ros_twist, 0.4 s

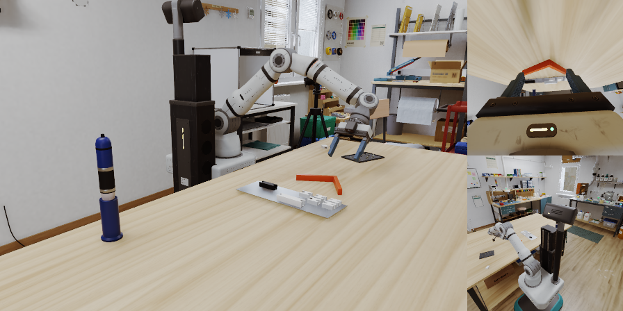R -40 -623 836, -70 3 -71, -5 -100 0, 85. Base. Camera -1202 -1097 1147, 74 62 -25, 64 -77 0

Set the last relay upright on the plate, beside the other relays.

twist: {linear: {x: 0.000, y: 0.001, z: -0.001}, angular: {x: 0.00, y: 0.00, z: 0.00}}
gripper: {position: 0.085}
cmd_vel: {linear: {x: 0.269, y: 0.000}, angular: {z: 0.000}}
